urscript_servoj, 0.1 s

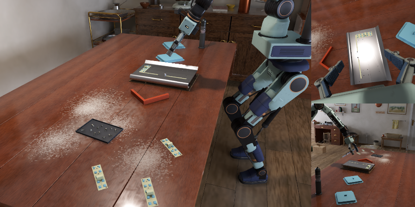R joints -14 30 15 110 -60 33 90, 580 159 162, 48 -16 -86, -27 -96 3, 137. Torso joints 329. Base. Camera 632 1401 554, 2 -87 -49, -100 -2 0
servoj([-0.2417, 0.5189, 0.2591, 1.9113, -1.0394, 0.5687, 1.5730])
rq_move(1)
set_torso([0.329])
set_base([0.000, 0.000, 0.0000])

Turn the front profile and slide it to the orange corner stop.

servoj([-0.2290, 0.5213, 0.2723, 1.8819, -0.8715, 0.5922, 1.7126])
